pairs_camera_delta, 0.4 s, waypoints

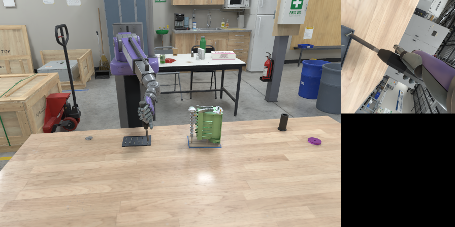R -163 34 1137, -74 56 -38, 63 37 -68, 0, tips 65 96 79, 22 47 91, 5 38 85, -11 35 81, -28 42 77. Base. Camera 659, -1 -91 -42

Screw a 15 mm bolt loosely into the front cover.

position x=-6 y=-4 z=+18 rotation rx=+3.5 ry=+20.4 rz=-4.9 thumb thumb_x=-1 thumb_y=-1 thumb_z=+1 index index_x=+0 index_y=-2 index_z=-4 middle middle_x=+0 middle_y=-1 middle_z=-6 ring ring_x=+0 ring_y=-1 ring_z=-4 little little_x=+0 little_y=-1 little_z=-2 | base forward=+0 left=+0 turn_left=+0.0
